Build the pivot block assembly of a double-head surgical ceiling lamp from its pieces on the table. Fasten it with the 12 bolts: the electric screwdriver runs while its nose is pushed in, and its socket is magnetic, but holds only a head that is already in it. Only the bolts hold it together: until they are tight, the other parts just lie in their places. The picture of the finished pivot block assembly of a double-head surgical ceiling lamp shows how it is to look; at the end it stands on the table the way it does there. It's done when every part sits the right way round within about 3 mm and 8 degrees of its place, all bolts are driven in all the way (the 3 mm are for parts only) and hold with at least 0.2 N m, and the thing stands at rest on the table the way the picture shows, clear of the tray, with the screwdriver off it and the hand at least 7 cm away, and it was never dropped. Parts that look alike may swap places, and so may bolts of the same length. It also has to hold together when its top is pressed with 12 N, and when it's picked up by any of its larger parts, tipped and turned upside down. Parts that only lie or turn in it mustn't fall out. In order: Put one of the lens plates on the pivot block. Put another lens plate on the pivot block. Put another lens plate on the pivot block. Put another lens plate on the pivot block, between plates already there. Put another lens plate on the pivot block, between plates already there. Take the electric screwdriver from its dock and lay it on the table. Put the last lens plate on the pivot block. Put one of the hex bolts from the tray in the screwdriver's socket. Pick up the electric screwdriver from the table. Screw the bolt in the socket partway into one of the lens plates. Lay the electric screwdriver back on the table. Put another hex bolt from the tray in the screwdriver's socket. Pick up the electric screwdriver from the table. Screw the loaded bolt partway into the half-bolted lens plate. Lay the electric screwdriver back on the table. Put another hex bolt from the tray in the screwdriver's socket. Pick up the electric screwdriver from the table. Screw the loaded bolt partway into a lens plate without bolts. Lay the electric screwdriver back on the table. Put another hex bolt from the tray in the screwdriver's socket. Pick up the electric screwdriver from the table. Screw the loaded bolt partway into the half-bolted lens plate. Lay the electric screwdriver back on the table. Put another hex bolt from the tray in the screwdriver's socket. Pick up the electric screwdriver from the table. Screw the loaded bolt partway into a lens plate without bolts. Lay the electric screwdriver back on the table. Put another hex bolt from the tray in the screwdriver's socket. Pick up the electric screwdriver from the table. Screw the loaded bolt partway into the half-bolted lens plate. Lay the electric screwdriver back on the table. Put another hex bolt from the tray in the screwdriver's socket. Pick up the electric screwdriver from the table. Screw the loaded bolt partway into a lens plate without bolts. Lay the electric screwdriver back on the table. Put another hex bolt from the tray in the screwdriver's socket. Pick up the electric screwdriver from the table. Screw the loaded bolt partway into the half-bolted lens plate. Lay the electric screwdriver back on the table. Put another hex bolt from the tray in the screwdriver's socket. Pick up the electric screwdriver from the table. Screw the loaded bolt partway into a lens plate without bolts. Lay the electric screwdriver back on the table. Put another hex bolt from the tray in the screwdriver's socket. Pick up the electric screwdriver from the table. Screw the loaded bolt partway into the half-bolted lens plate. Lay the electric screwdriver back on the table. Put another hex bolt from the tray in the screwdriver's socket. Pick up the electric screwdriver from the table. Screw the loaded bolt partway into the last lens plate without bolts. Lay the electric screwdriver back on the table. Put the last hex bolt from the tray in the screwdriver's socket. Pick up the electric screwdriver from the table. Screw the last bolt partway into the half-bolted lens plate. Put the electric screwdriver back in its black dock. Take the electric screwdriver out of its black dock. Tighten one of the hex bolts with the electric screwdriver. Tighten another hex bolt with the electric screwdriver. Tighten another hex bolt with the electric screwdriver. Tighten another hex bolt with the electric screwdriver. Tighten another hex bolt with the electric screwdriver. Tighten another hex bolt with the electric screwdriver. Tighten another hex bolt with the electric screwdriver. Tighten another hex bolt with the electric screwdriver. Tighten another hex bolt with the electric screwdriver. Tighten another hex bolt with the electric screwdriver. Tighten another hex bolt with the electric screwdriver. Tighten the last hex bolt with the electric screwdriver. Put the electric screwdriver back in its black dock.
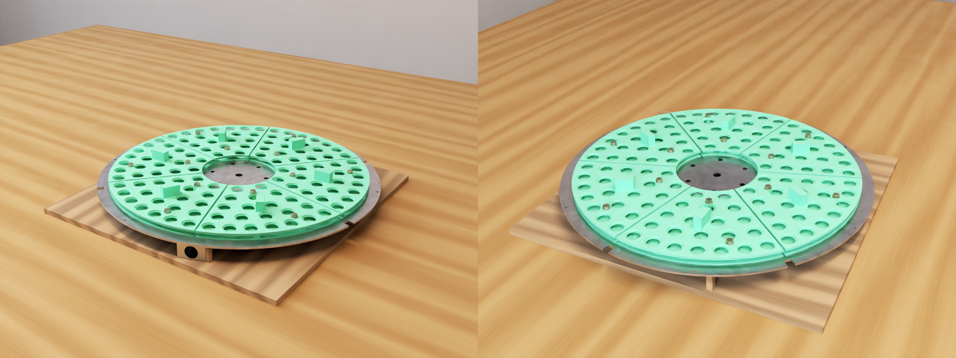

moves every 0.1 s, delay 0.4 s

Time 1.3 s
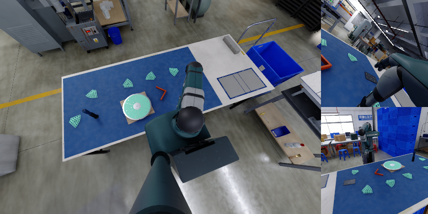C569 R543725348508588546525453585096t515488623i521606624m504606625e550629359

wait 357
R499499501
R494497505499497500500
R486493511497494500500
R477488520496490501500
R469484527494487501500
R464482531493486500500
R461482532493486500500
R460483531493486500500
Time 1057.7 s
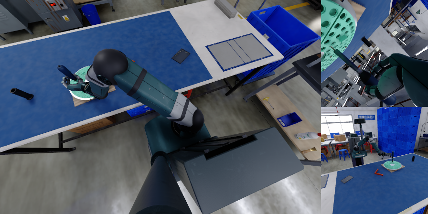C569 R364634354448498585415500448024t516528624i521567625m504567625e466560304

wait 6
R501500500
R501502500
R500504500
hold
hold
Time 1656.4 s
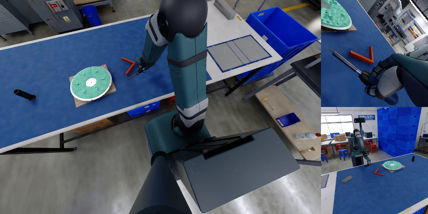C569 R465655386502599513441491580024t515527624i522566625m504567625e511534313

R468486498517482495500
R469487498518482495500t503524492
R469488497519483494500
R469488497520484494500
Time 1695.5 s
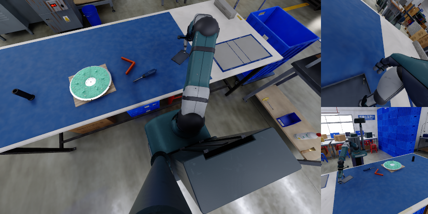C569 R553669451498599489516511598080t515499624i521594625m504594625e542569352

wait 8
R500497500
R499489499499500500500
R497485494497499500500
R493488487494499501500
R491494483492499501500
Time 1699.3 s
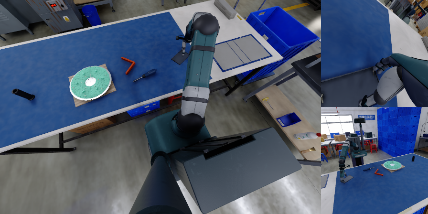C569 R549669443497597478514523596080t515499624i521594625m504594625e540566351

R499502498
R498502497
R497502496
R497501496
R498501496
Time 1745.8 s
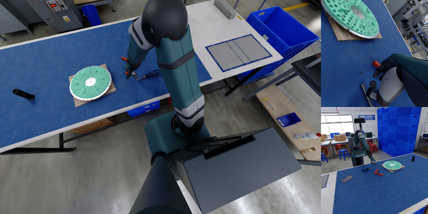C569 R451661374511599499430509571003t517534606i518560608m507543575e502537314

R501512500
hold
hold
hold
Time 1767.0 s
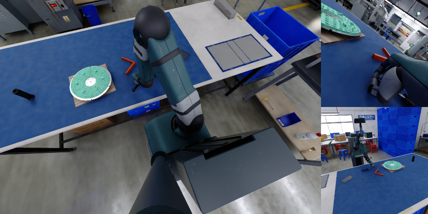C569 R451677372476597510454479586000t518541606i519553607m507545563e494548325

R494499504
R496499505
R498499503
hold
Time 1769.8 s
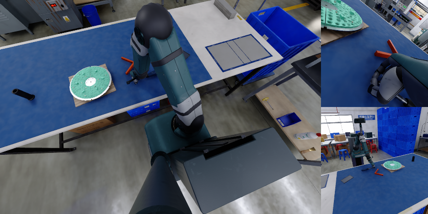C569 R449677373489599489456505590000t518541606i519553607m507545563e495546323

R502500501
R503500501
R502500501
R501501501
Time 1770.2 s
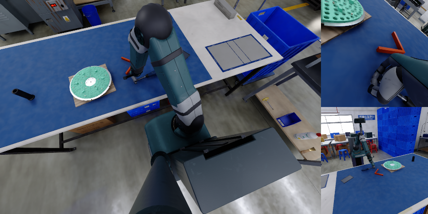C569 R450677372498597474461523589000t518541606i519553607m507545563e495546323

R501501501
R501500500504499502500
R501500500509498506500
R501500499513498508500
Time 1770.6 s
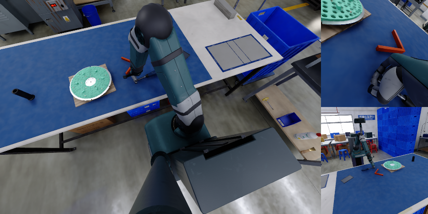C569 R451677372499596473461524589000t518541606i519553607m507545563e495546324

R502500498514498509500
R502500498515497509500
R501500499515497509500
R501500499514498508500
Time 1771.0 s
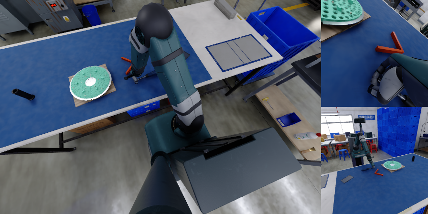C569 R451678373495598479459517590000t518541606i519553607m507545563e496546323

R501500499513498508500
R501500499511498506500
R501501500507499504500
R500500500502500501500
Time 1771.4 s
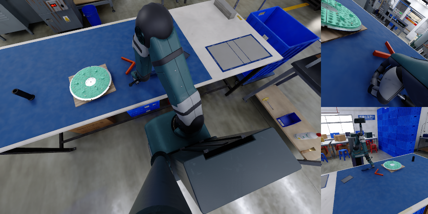C569 R451678373483599500455493589000t518541606i519553607m507545563e495546324

R500500500499500499500
R500500500497500499500
R500500500497501499500
R500500500498500499500
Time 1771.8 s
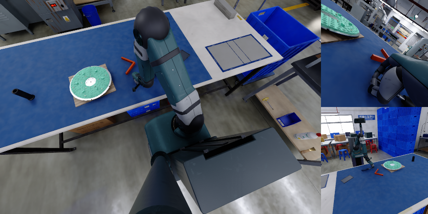C569 R451677373475596514454475585000t518541606i519553607m507545563e494549326

R498500500
R497499500
R497499499
R497500498
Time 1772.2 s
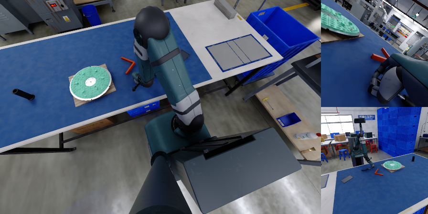C569 R451678373476596512454478586000t518541606i519553607m507545563e494549326

R497500499500500501500
hold
hold
hold
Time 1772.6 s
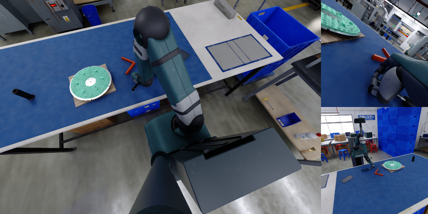C569 R450677373476597511454479586000t518541606i519553607m507545563e494548325

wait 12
R500499501501500500500
R502499503503500501500
R503499505504500501500
R503500504503500501500
R502500502
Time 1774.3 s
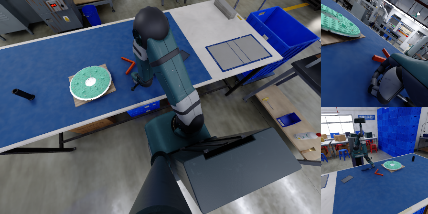C569 R449677373476596511454479586000t518541606i519553607m507545563e493549325

R502501500
R502501501498501499500
R501501501493501496500
R500500501489502494500
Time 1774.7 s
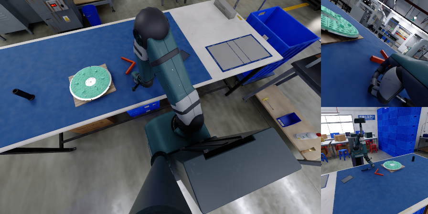C569 R450677375474595515454474585000t518541606i519553607m507545563e494549326

R500499501486502492500
R500499502485503491500
R500500501485503491500
R501500501485503491500
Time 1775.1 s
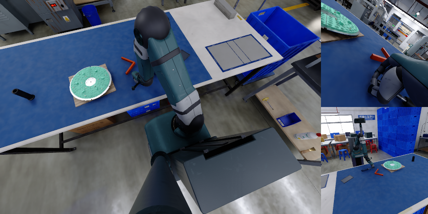C569 R451678375478597509454481587000t518541606i519553607m507545563e494549326

R500500501486502491500
R500499502488502492500
R501500501492502495500
R501500501496501497500
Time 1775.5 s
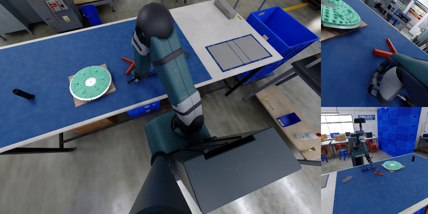C569 R451678374490599489457506590000t518541606i519553607m507545563e496546324

R501499501500500500500
R501499501502499501500
R501500500503499502500
hold
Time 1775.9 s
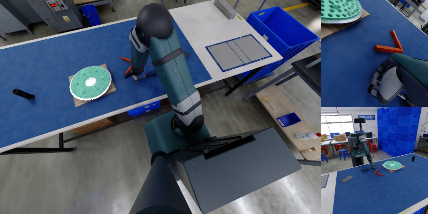C569 R452678374498597474461523589000t518541606i519553607m507545563e496546324

R499500499501500501500
R497500498
R496500498
R497500499
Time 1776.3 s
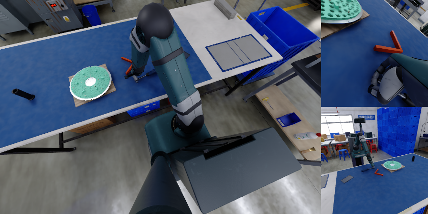C569 R452678374497597477460520589000t518541606i519553607m507545563e496546324

R497500499500500501500
R497500499
hold
hold
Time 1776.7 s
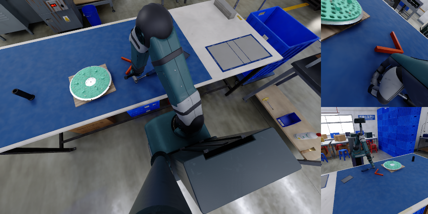C569 R451678374497597477460520589000t518541606i519553607m507545563e496546324

hold
hold
hold
hold
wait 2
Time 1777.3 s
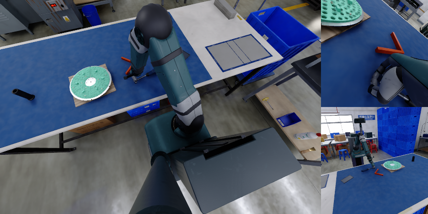C569 R450678373496597477460519590000t518541606i519553607m507545563e495547324

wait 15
R501499501
R504498505498500498500
R506498509496501496500
R506499508
R504500504
hold
R502501501
R502501501504499503500
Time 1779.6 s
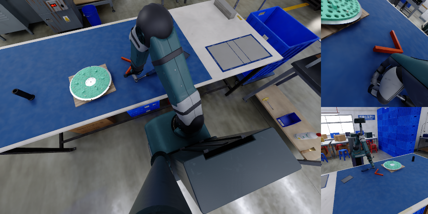C569 R452677376499597474461524589000t518541606i519553607m507545563e496547325

R501500500509499506500
R501499499513498508500
R502499499515497509500
R502499499515497509500t501507496
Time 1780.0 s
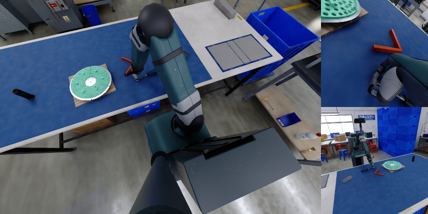C569 R453677376499597474461523589000t518541606i519553607m507545563e496547325

R501500498515498509500
R501501499514498508500i501493496
R500500499513498507500
R501500499510498505500
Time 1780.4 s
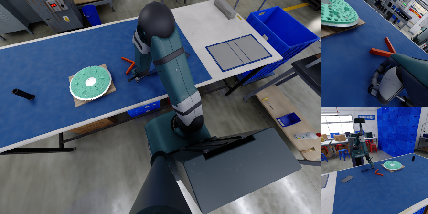C569 R453677377489599493457501590000t518541606i519553607m507545563e497546324

R501500499507499503500
R501500500502500501500
R501500501499501500500
R500500501497501499500
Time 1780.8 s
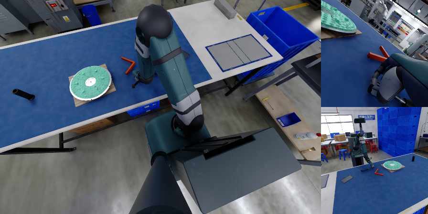C569 R453677377478597512455479587000t518541606i519553607m507545563e496548326

R500500501497501498500
R499500500498500499500
R498499499
R497499498
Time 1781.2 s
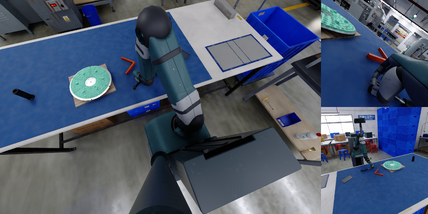C569 R453677377477596514456476586000t518541606i519553607m507545563e495549327

R497499498
R497500498500500500500
R497500499i501494497
R498500499500500500500
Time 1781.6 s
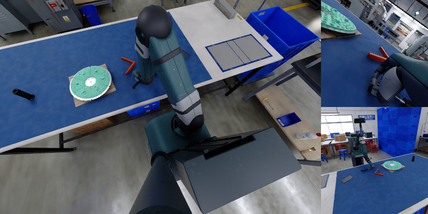C569 R452677377478597512455479587000t518541606i519553607m507545563e495548327

hold
hold
hold
hold
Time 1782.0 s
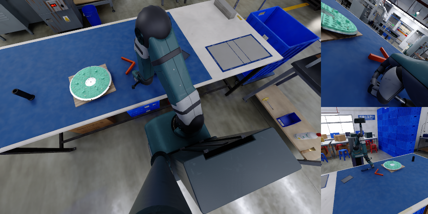C569 R451677377477597511455479587000t518541606i519553607m507545563e495548326

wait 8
Rt500506496i501495497
Rt500502499i500498499
R500500501t500499500i500501500
Rt500497500i499503500
Rt500495500i499505500
hold
Rm500499505
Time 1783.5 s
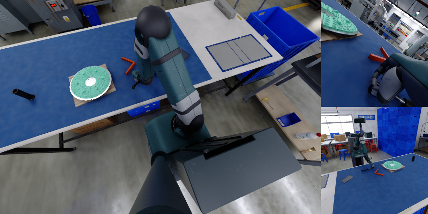C569 R451677376477597511455479587000t517541606i519553607m507545563e495548326

Rm500498507
Ri500501500m499499508
R499500499m499500506
R498500498500499500500m500500505
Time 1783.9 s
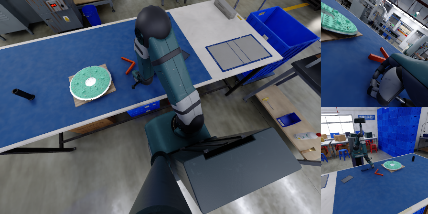C569 R451677377477597511455479587000t517537606i518557607m507545563e495549326

R496499498m500500502
R495498498500499500500m500500502
R494494498500499500500
R495489497500499500500
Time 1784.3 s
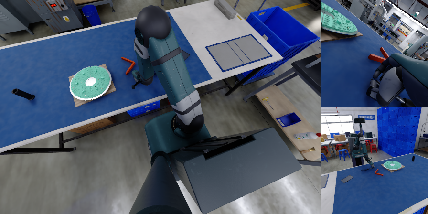C569 R451677377477597511455479587001t517535606i518559608m506543571e495549326

R497485497500499500500
R499484498
R500488499
hold
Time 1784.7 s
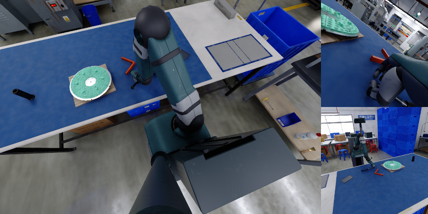C569 R449676376477597511453479586001t517535606i518559608m506543574e494548325

hold
hold
hold
hold
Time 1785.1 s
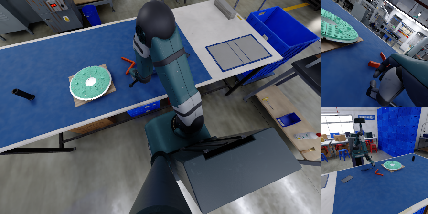C569 R448670375477597511453479586001t517535606i518559608m506543574e497544321

hold
Ri500500501
Rt501495506i499507509m500500507
Rt500483515i498522517m499508528
Rt501467518i501537516m497535546
Rt499462512i503538507m498559543
Rm499555524
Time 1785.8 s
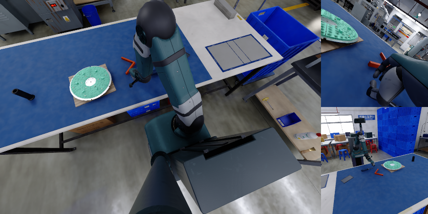C569 R448670375477597511453479586001t517535607i518559608m506543574e497544321

Rt497483498i503511498m500530506
Rt498492498m500513499
hold
R500499500t499504500i500497501m500497499
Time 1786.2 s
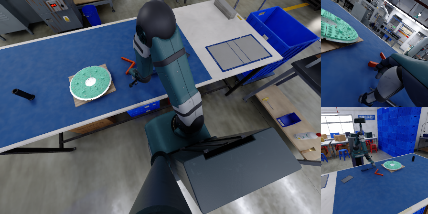C569 R448670375477597511453479586077t518500626i519600626m504584625e497544321

R500493500t500515501i500488501m500488500
R501485501m500488500
R510480505499501498500t500512500i500488500m500487500
R522480510498502495500i500490500m500488500
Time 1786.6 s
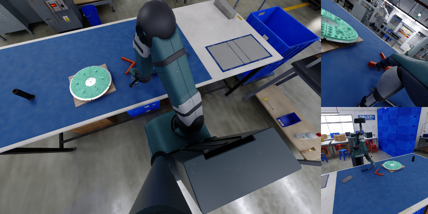C569 R448670375477597511453479586096t515489623i521606624m504605625e497544321

R532485515497503492500t500506500i500495500m500495500
R538492519496504491500t500505500i500496500m500495500
R540497521496504491500i500496500
R540498521496504491500t500506500i500497500
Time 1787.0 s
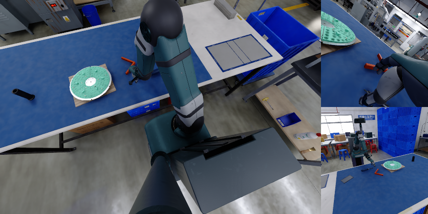C569 R451664376479597510453481586071t515505624i521592625m504590625e500540318

R536499518496504492500t500515499i500491500m500494500
R530500515496503494500t499500500i500499500m500499500
R523500511497502495500t500496500m500501500
R516499508498501497500
